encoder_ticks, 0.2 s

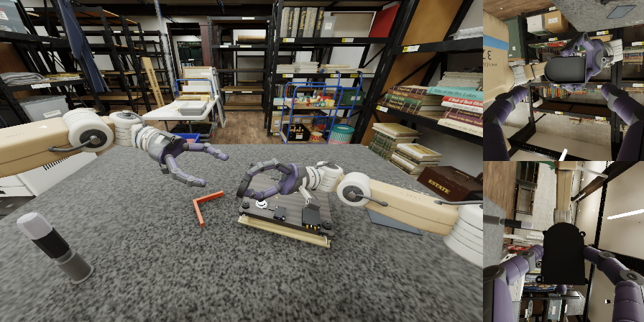R joints 80 34 -86 83 7 64 76, 403 -20 1045, -36 91 19, -10 -24 97, 44, tips 0 -30 146, 0 30 146. L joints 108 36 -100 79 -13 69 -8, 426 64 1069, -33 -91 -26, 94 -35 0, 89, tips 0 53 146, 0 -52 147. Torso joints 373. Base. Head 0 31. Camera 127 0 1265, 86 0 -51, 0 -100 0
2953,2431,1072,2988,2132,2775,2917,44,0,-30,146,0,30,146,3275,2463,909,2947,1895,2831,1954,89,0,53,146,0,-52,147,373,0,0,2048,2046,2397

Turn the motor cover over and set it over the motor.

2967,2441,1035,2993,2158,2739,2991,29,0,-14,141,0,6,138,3273,2463,908,2948,1896,2831,1952,89,0,53,146,0,-53,147,374,0,0,2048,2046,2397
